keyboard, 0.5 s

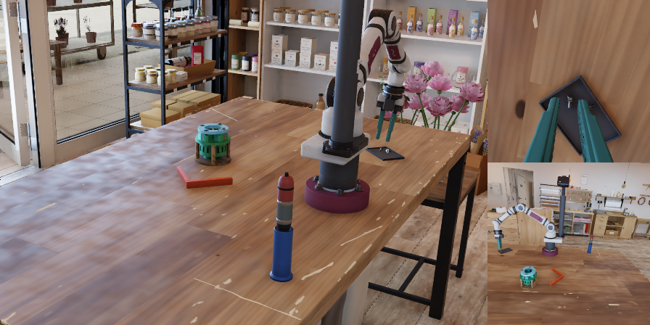R 475 616 2044, -11 99 3, 92 11 -37, 22. Camera 665, 1 33 94, 100 -3 0

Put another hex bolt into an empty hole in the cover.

> d1 f22 w2 x5
